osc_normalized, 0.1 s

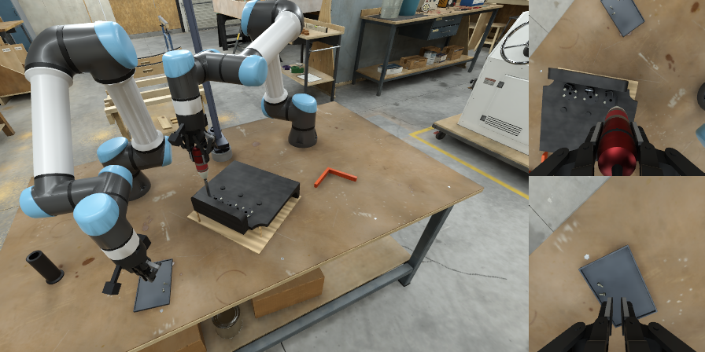R 570 -381 74, -8 5 -100, -62 -79 1, 11. L 362 -145 270, 2 -2 -100, -72 -69 0, 37. Camera 1076 -218 724, -72 29 -63, 41 91 -5

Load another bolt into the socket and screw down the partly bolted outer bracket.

[-0.003, 0.007, -0.008, -0.007, 0.001, -0.115, 0.74, 0.002, 0.003, -0.004, 0.000, 0.000, 0.000, 0.37]
